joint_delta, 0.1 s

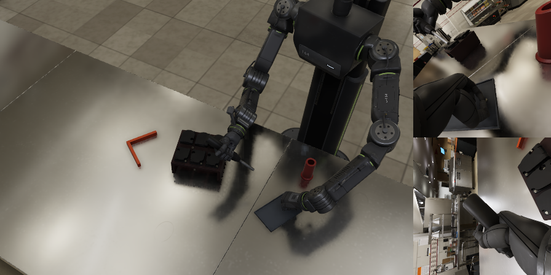R joints 37 -2 -31 77 -13 -31 162, 707 40 230, 67 68 30, 68 -39 -63, 0, tips 30 53 86, 17 30 59, 5 29 59, -7 25 55, -18 25 53. L joints 67 39 -87 50 124 -64 -80, 572 254 8, -12 -3 -99, -23 97 0, 0, tips 15 -33 90, 16 -44 91, 5 -37 55, -8 -35 50, -18 -34 45. Torso joints 688. Base. Camera 1339 598 1326, -45 -46 -76, -71 71 0

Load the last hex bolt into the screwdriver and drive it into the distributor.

R501501499501503496498500t499502499i501508489m500508489r499512489l499510485 L500503500504500500501501t500499499i500502499m500500501r500500500l500500501 B500500500
